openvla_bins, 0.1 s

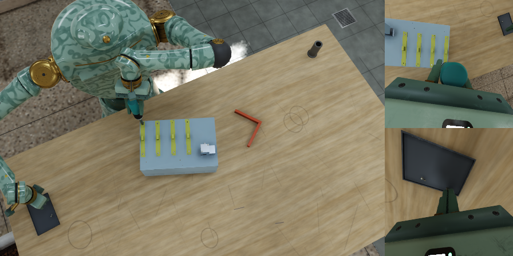R -614 297 1325, 4 33 94, -87 -46 19, 2. L -207 -63 1167, -3 72 69, -100 -8 4, 33. Base. Camera 1384, 0 -32 -95

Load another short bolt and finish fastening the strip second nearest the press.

141 122 122 124 132 110 0 128 128 128 128 128 128 1 128 128 128
